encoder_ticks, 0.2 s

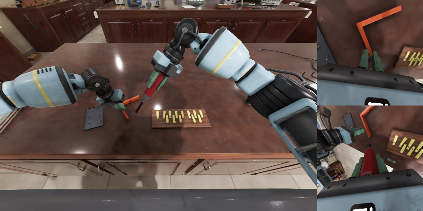R joints 111 15 -66 72 -75 88 35, 552 19 221, -22 54 -81, 31 -75 -58, 33. L joints 117 44 -100 94 -88 64 49, 563 197 57, 10 -23 -97, -1 -97 23, 12. Torso joints 372. Base. Head 0 50. Camera 204 0 509, 64 0 -77, 0 -100 0
3312,2218,1292,2870,1194,3047,2448,33,3376,2545,906,3121,1042,2772,2610,12,372,0,0,2048,2046,2617

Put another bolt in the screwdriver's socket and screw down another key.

3310,2219,1294,2870,1195,3044,2446,0,3405,2546,875,3062,1062,2834,2701,12,372,0,0,2048,2046,2617
